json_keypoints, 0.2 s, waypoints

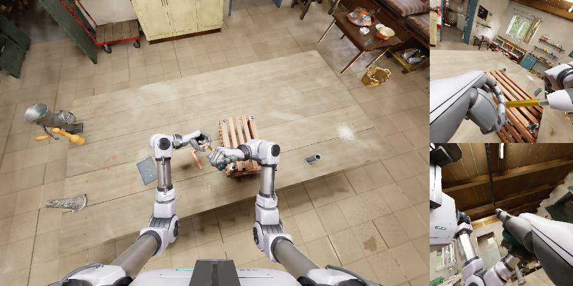R 292 6 371, -78 61 -10, 41 63 66, 0, tips 65 97 79, 21 35 74, 5 31 68, -10 31 66, -28 43 73. L 444 26 231, -39 -76 -51, -91 42 7, 0, tips 16 -39 108, 21 -51 109, 5 -44 68, -12 -41 60, -27 -39 55. Base. Head 0 69. Camera 216 0 869, 36 0 -93, 0 -100 0
{"right": {"points": [385.9, -67.3, 383.4, 287.9, 0.0, 364.8, 296.1, 12.6, 377.9], "thumb": [65.0, 96.5, 78.6], "index": [20.7, 34.9, 74.2], "middle": [5.0, 31.3, 68.1], "ring": [-10.5, 30.7, 65.6], "little": [-27.9, 42.8, 73.3]}, "left": {"points": [490.6, 117.4, 293.1, 434.5, 30.1, 232.1, 452.6, 21.7, 230.7], "thumb": [15.8, -39.5, 108.0], "index": [21.2, -51.1, 109.4], "middle": [5.0, -43.6, 68.1], "ring": [-11.5, -41.2, 60.2], "little": [-27.4, -38.6, 54.6]}, "base": [0.0, 0.0, 0.000], "head": [-0.001, 1.202]}

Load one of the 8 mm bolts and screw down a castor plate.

{"right": {"points": [383.0, -70.5, 381.2, 288.9, 3.3, 367.1, 298.3, 15.0, 381.0], "thumb": [64.2, 95.1, 79.6], "index": [20.7, 36.2, 67.6], "middle": [5.0, 34.2, 62.2], "ring": [-10.5, 33.3, 61.4], "little": [-27.9, 42.9, 70.4]}, "left": {"points": [484.0, 122.0, 290.0, 434.3, 28.9, 232.1, 453.2, 21.5, 231.3], "thumb": [15.7, -41.4, 107.1], "index": [21.3, -48.5, 108.4], "middle": [5.0, -43.6, 68.0], "ring": [-11.5, -41.2, 60.1], "little": [-27.3, -38.7, 54.5]}}
